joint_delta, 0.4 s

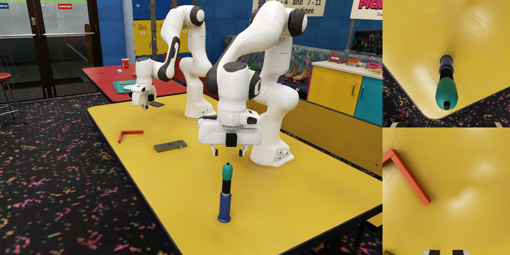R joints 16 -2 0 153 1 29 70, 461 -240 151, 0 1 -100, -80 -60 0, 12. L joints -6 -1 -26 130 0 52 -152, 495 636 268, 0 -1 -100, -87 50 0, 70. Camera 1015 1326 711, -45 -81 -39, -88 48 1

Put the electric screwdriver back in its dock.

R500500500500499500500500 L500487501486494527505500
